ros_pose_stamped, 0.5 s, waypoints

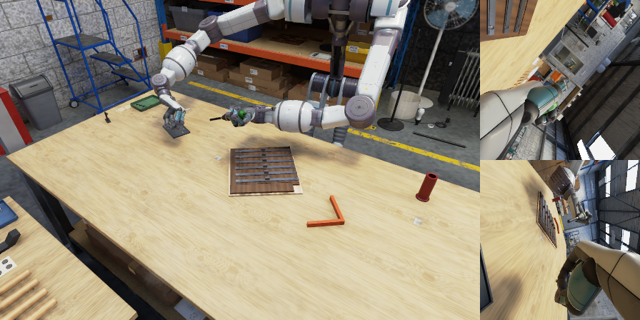R 660 -567 100, 69 16 -70, 3 97 24, 0, tips 23 50 133, 28 65 135, 9 55 83. L 628 -252 295, 43 -26 86, -90 -6 43, 0, tips 86 -117 98, 31 -58 102, 7 -52 93. Base. Camera 1591 313 844, -70 -39 -60, -47 88 -3
right_pose: {position: {x: 0.6595, y: -0.5670, z: 0.1000}, orientation: {x: 0.057, y: 0.921, z: 0.107, w: 0.370}}
right_gripper: {position: 0.0000}
right_thumb: {thumb_x: 0.0235, thumb_y: 0.0496, thumb_z: 0.1333}
right_index: {index_x: 0.0279, index_y: 0.0645, index_z: 0.1351}
right_middle: {middle_x: 0.0087, middle_y: 0.0549, middle_z: 0.0835}
left_pose: {position: {x: 0.6282, y: -0.2523, z: 0.2951}, orientation: {x: 0.253, y: 0.065, z: 0.684, w: 0.681}}
left_gripper: {position: 0.0000}
left_thumb: {thumb_x: 0.0855, thumb_y: -0.1165, thumb_z: 0.0979}
left_index: {index_x: 0.0312, index_y: -0.0581, index_z: 0.1021}
left_middle: {middle_x: 0.0069, middle_y: -0.0522, middle_z: 0.0928}
base: {forward: 0.0000, left: 0.0000, turn_left: 0.000}

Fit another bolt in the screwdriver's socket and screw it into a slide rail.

right_pose: {position: {x: 0.6755, y: -0.5751, z: 0.1131}, orientation: {x: 0.196, y: 0.891, z: 0.108, w: 0.396}}
right_gripper: {position: 0.0004}
right_thumb: {thumb_x: 0.0240, thumb_y: 0.0513, thumb_z: 0.1324}
right_index: {index_x: 0.0280, index_y: 0.0630, index_z: 0.1344}
right_middle: {middle_x: 0.0087, middle_y: 0.0549, middle_z: 0.0834}
left_pose: {position: {x: 0.6282, y: -0.2524, z: 0.2966}, orientation: {x: 0.254, y: 0.063, z: 0.684, w: 0.681}}
left_thumb: {thumb_x: 0.0826, thumb_y: -0.1178, thumb_z: 0.0984}
left_index: {index_x: 0.0314, index_y: -0.0587, index_z: 0.0999}
left_middle: {middle_x: 0.0077, middle_y: -0.0536, middle_z: 0.0901}
base: {forward: 0.0007, left: 0.0005, turn_left: 0.000}
